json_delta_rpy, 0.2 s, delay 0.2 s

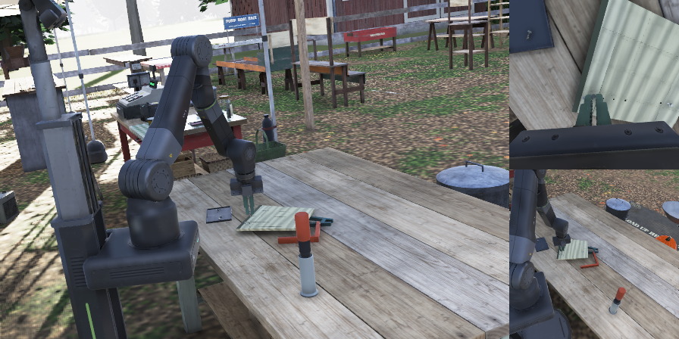R 329 320 69, 0 12 -99, 100 1 0, 6. Base. Camera 412 -1543 740, -3 96 -27, 99 -1 -11

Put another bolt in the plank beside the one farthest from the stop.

{"arm": {"position": {"x": 6.4, "y": -8.6, "z": 1.3}, "rotation": {"roll": 7.0, "pitch": 0.6, "yaw": 2.3}, "grip": 0.05}}
